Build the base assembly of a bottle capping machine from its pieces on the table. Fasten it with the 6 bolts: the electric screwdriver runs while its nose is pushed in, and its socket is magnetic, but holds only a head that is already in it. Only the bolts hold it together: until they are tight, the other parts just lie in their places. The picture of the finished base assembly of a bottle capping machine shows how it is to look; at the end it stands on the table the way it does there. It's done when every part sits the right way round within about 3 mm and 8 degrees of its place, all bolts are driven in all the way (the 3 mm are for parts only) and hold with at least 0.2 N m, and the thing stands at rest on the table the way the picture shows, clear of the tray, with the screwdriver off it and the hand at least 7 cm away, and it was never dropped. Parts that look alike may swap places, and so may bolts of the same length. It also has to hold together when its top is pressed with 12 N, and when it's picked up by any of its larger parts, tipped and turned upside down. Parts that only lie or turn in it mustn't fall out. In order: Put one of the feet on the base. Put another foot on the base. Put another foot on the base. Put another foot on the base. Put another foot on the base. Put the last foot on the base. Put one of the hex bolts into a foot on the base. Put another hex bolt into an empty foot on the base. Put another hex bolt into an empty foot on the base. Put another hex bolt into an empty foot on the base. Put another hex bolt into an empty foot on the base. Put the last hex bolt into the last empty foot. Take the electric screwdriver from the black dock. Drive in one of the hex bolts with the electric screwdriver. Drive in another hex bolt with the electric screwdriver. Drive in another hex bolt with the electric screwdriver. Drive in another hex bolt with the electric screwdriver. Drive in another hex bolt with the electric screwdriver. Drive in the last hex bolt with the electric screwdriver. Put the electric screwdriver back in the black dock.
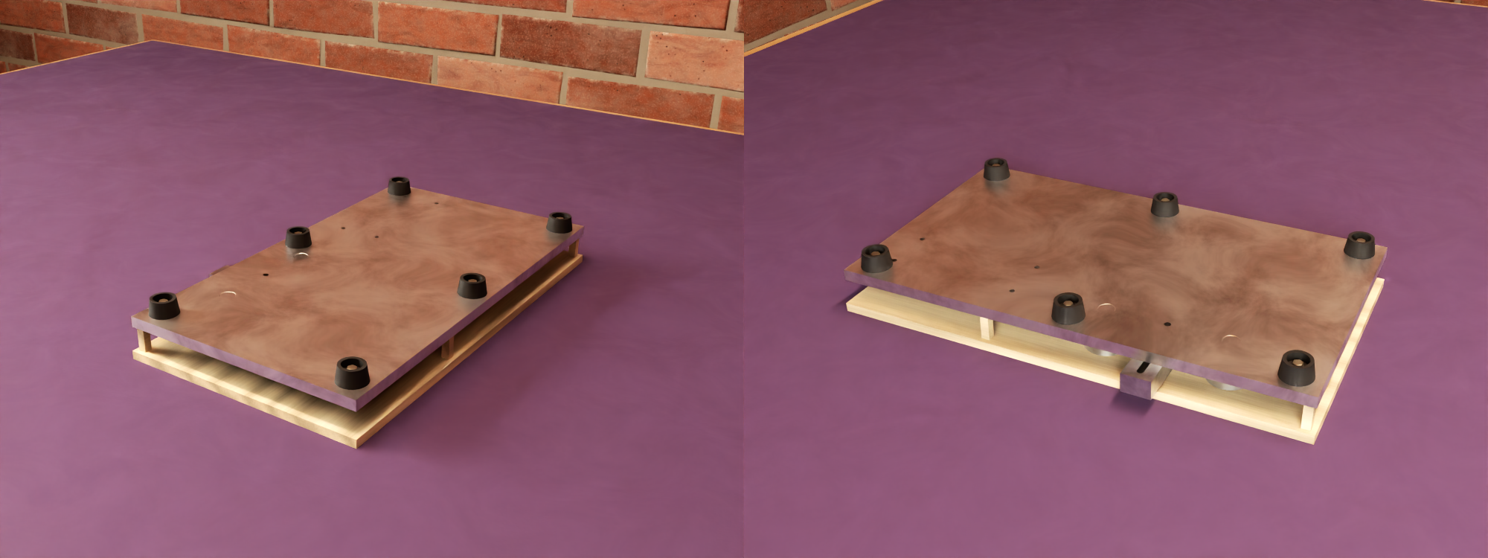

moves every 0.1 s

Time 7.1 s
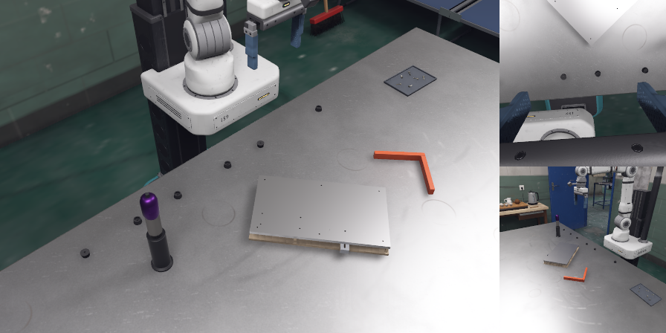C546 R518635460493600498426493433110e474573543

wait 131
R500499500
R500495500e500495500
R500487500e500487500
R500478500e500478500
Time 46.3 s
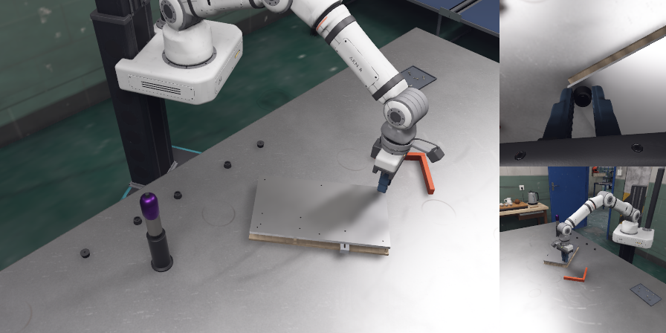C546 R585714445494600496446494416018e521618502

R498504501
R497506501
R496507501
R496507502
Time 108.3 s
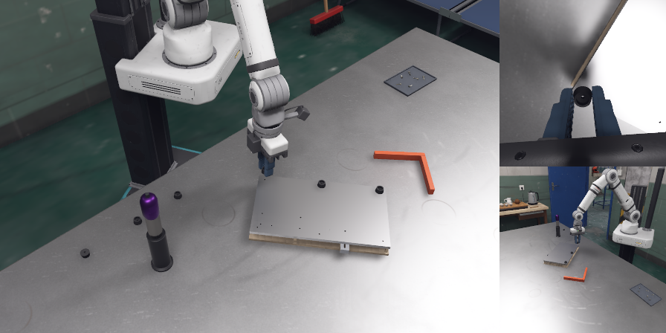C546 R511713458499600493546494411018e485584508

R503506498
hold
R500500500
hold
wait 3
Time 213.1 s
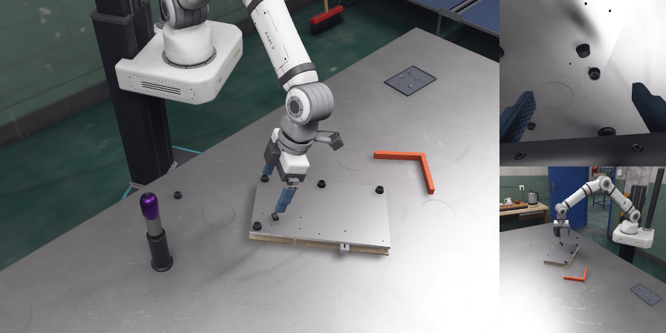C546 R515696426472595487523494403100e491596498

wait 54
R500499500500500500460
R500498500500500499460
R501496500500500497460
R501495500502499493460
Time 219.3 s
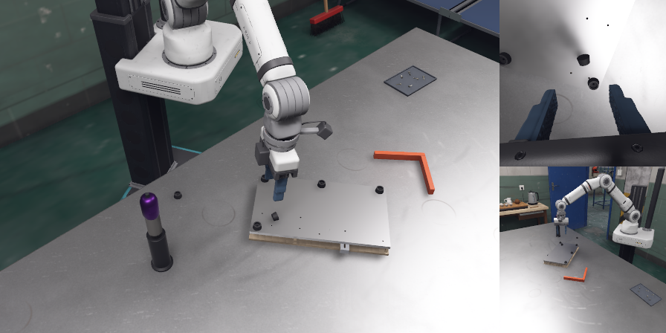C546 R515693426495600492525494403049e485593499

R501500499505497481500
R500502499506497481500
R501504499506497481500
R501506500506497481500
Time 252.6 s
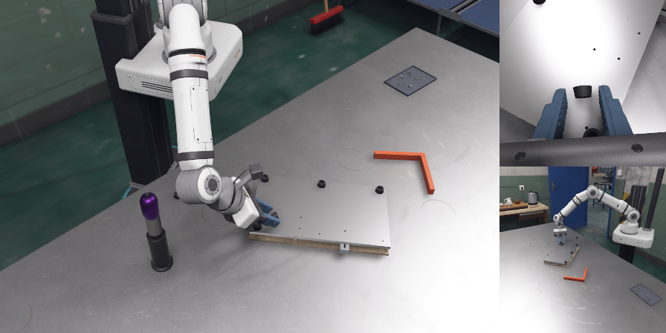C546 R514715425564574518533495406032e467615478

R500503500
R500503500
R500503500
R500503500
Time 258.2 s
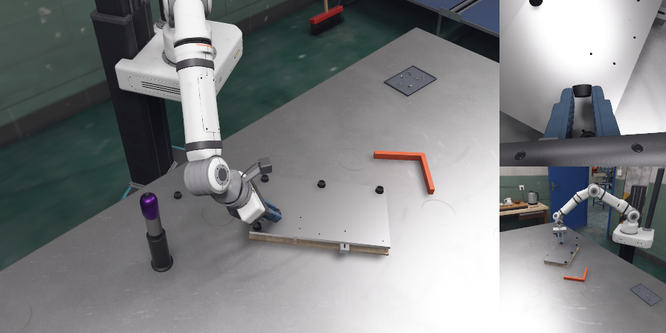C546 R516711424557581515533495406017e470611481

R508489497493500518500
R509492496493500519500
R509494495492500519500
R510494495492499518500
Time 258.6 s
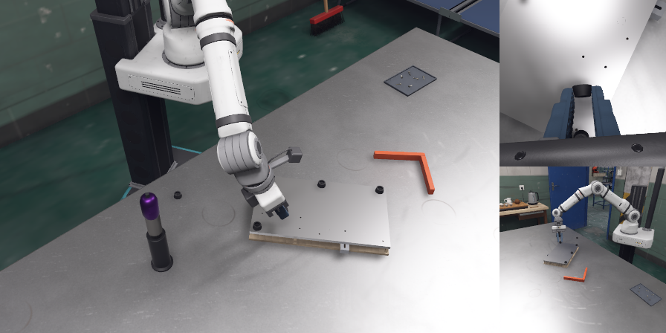C546 R520708423535594507534494406017e478605486

R509495495492499518500
R509496495493500519500
R509497495493500519500
R509498496492500519500
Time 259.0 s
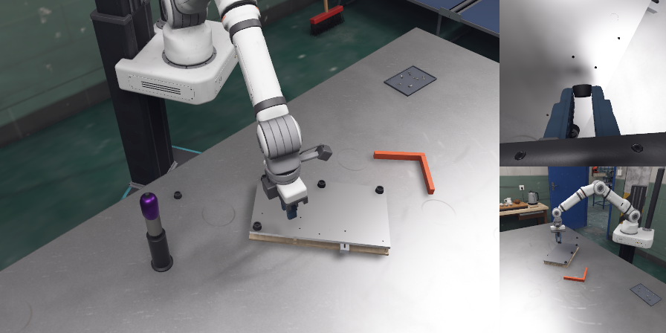C546 R524707421510599497536494407017e487604489

R509498495492500518500
R509499496492500518500
R510500495493500519500
R510500496492500519500
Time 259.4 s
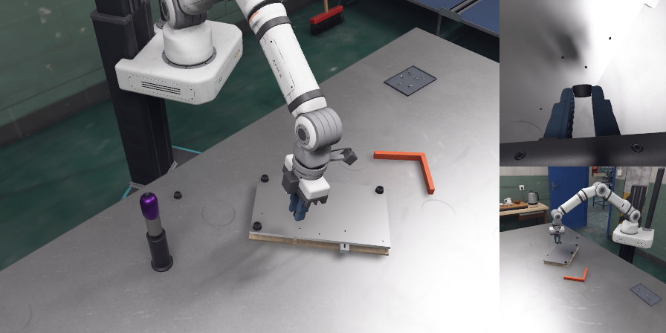C546 R527707419485598487538493408017e496607492

R509500496492500519500
R508501496492500518500
R508501496493500518500
R509502496493500519500
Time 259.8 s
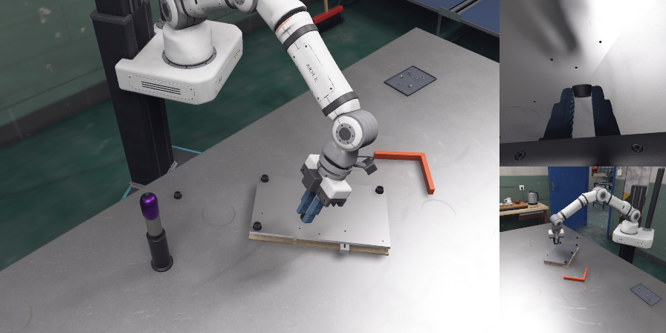C546 R531708418461589477539493408017e506615493

R510503496492500519500
R510504495492499519500
R510504495492499518500
R509506495493500518500
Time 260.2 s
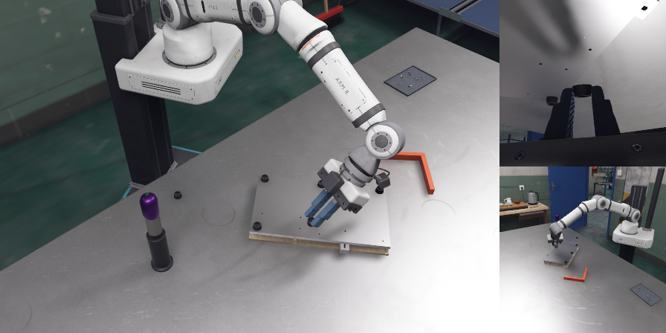C546 R535710416440573468541494409017e516628493

R508508496493500517500
R507510497494500515500
R505509498495500511500
R503507499497500506500
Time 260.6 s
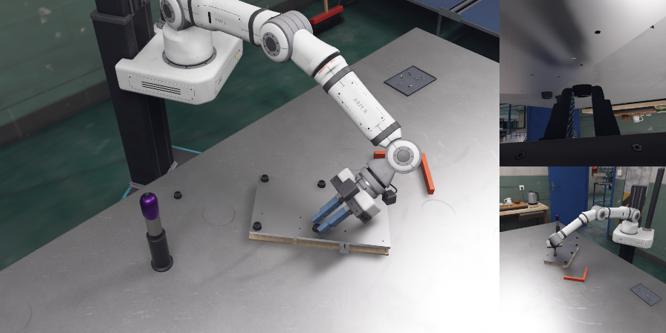C546 R538713414427557463542495409017e522645493

R500504499
hold
hold
R500500500
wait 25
R501502501
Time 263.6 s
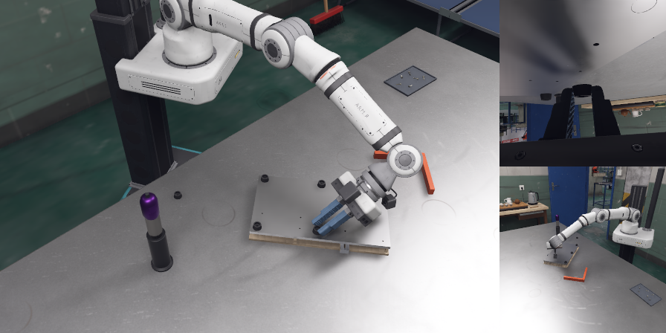C546 R538715414426555462542495410017e523648493

R503505502
R504508502
R505508502
R503506501
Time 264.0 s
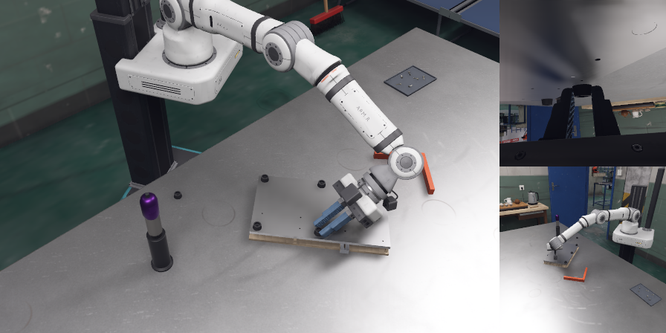C546 R539717415426555462542495409017e524651493

R501503501
R500501500
R500500500500500500515
hold
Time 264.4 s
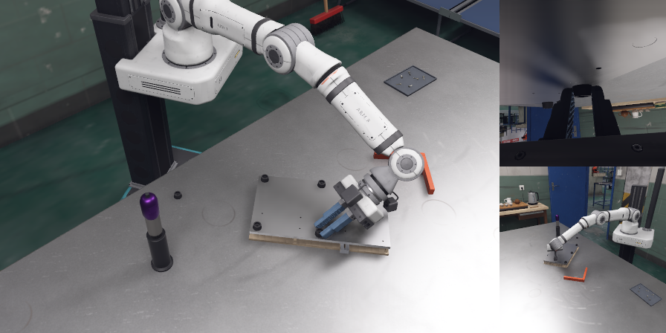C546 R540718415426555462542495409017e524652493

hold
hold
hold
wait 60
R500497500
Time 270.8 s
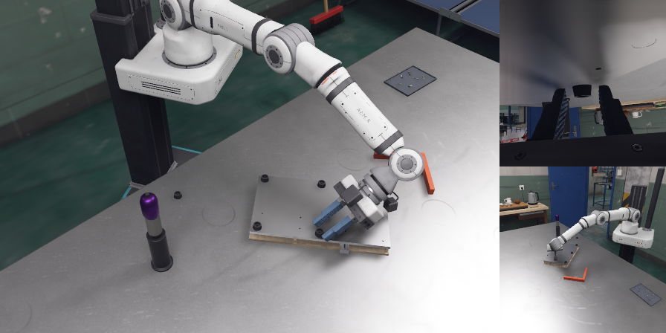C546 R540718415426555462542495409032e524652493

R498492501
R495484503501502499500
R489479505501505497500
R479478510502509494500
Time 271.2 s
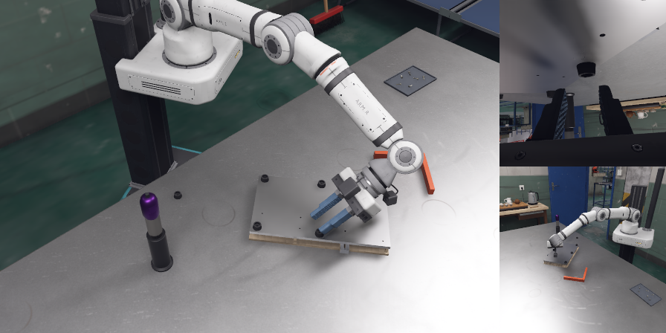C546 R537712416426557466538495408032e523645493

R470480515503512491500
R464483518503514489500
R463488519503515488500
R463492520502515488500
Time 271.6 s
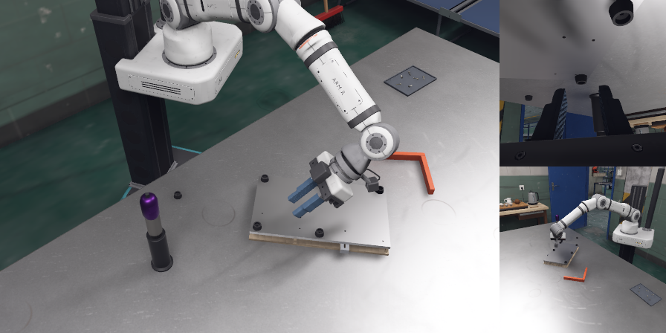C546 R524706423430569482520494402032e514625493

R463494521502515488500
R462495521501515488500
R462496520501515488500
R461496519500516488500
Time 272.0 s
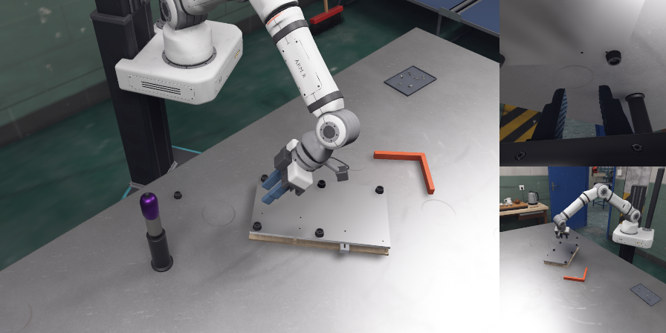C546 R510704431440580496498493400032e501608494

R462496518500516488500
R461496518499515488500
R461496518498515489500
R462495519497515489500
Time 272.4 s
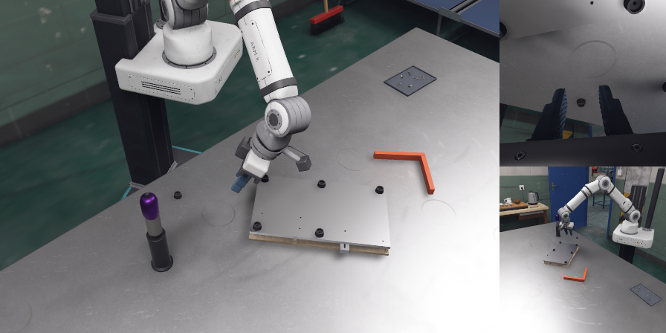C546 R495702438454589505476493403032e488595497

R463496519497515489500
R463498519496515489500
R463499519496515489500
R463500518495515489500
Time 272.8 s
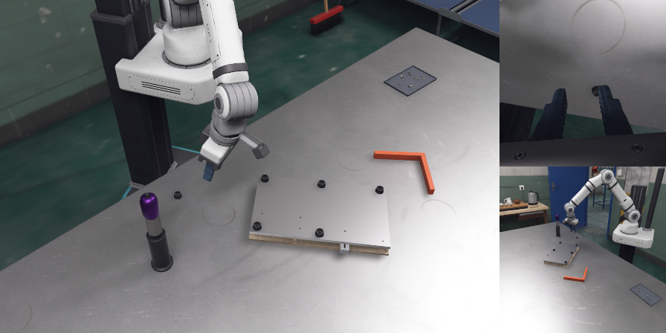C546 R481701445470595508456493411032e475585503

R463499518494515490500
R463500519494515490500
R464500519494514491500
R465502518494513492500
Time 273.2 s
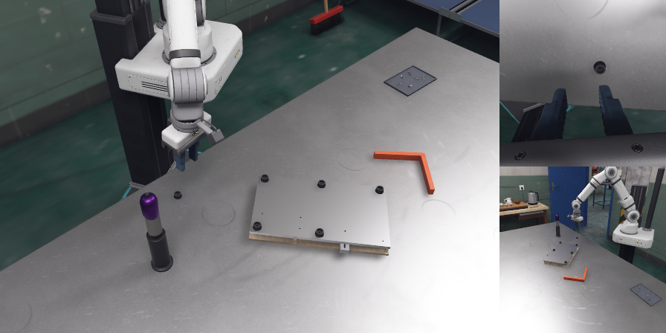C546 R467701451485599504438493422032e463578510

R469502515494512493500
R476502512495510495500
R483501508496507496500
R490501505498504498500
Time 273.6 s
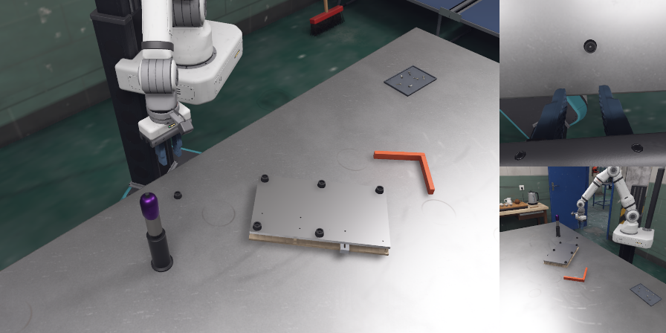C546 R458702455492600499428493431032e456574515

R494500503
hold
R499500500500500500500
hold
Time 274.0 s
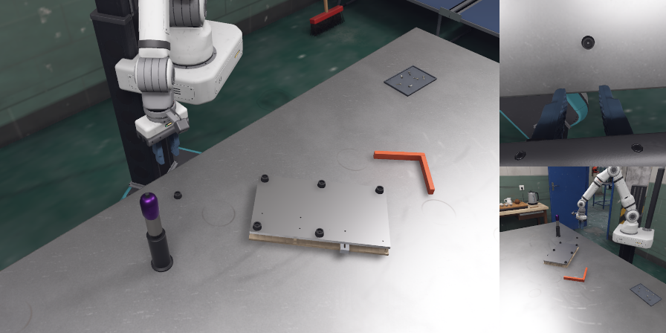C546 R457702455492600498427493432032e455574516

R500500500
hold
hold
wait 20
B503500500
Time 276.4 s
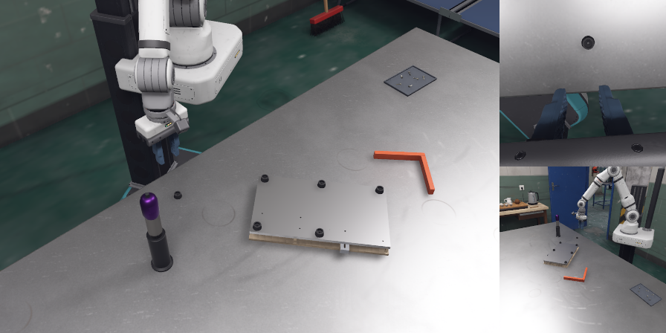C546 R457702456492600498427493432032e455574516

B511500500
B523500500
B533500500
B542500500
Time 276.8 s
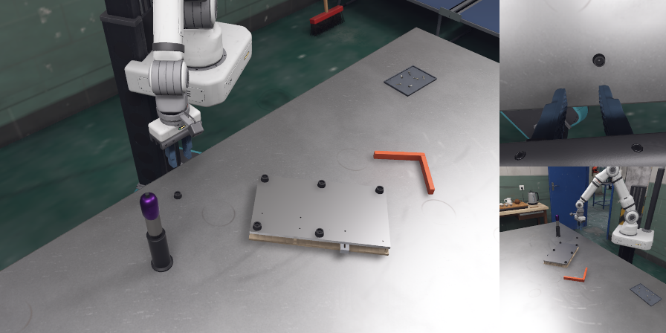C546 R466702452492600498427493432032e462574514

B549500499
B553500499
B553500499
R499500500 B551500499
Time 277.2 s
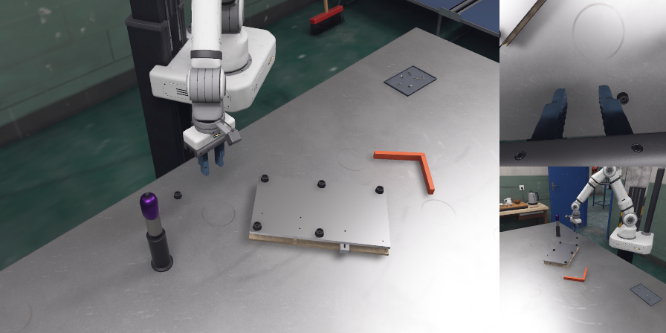C546 R486702446492600498427493432032e481574507

B546500499
R499500500 B538500499
B527500499
B515500499
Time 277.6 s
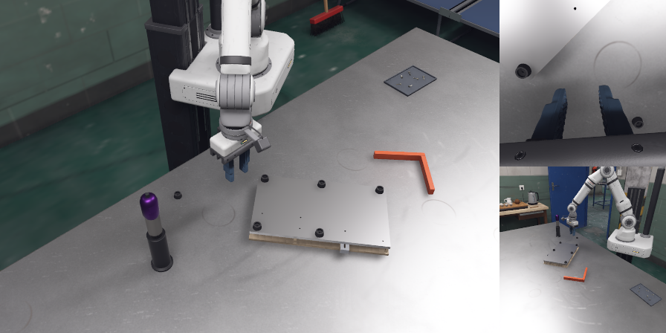C546 R499702442492600498427493432032e496574502

hold
hold
hold
hold
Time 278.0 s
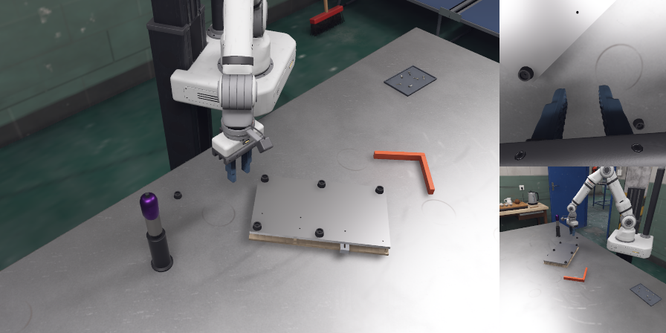C546 R499702441492600498427493432032e497574502

hold
hold
hold
hold
hold
hold
B500500500
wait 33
R499498500
